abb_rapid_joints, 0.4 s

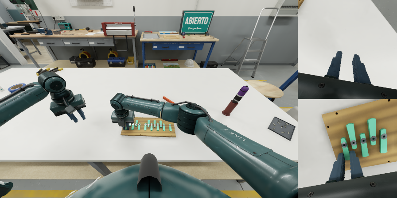R joints 67 -13 -87 55 67 -84 -109, 446 133 26, 0 0 -100, -3 -100 0, 12. L joints 49 64 -46 109 76 -100 67, 422 340 142, 1 1 -100, -51 86 0, 24. Torso joints 373. Base. Head 0 42. Camera 113 0 548, 74 0 -67, 0 -100 0
T_ROB_R: MoveAbsJ [66.9,-13.2,-86.9,55.4,66.6,-83.9,-108.8], vmax, fine, tool0;
T_ROB_R: g_MoveTo 12.2;
T_ROB_L: MoveAbsJ [48.7,63.9,-46.0,108.6,75.5,-100.3,67.0], vmax, fine, tool0;
T_ROB_L: g_MoveTo 23.9;
Set_torso [373.0];
Set_base [0.0,0.0,0.0];
Set_head [0.1,42.0];

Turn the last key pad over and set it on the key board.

T_ROB_R: MoveAbsJ [66.9,-13.9,-86.9,54.1,66.9,-84.2,-109.5], vmax, fine, tool0;
T_ROB_R: g_MoveTo 27.2;
Set_base [0.0,0.1,0.0];
